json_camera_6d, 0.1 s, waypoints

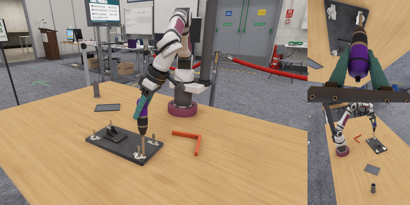R -48 36 649, -37 78 50, -42 34 -84, 36. Camera 1232, 0 -93 -38
{"arm": {"position": [-0.048, 0.036, 0.649], "rotation": [0.827, 0.525, -0.201, -0.419, 0.338, -0.843], "gripper": 0.036}}

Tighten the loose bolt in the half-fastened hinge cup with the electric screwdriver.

{"arm": {"position": [-0.048, 0.037, 0.649], "rotation": [0.824, 0.528, -0.205, -0.422, 0.333, -0.843], "gripper": 0.026}}
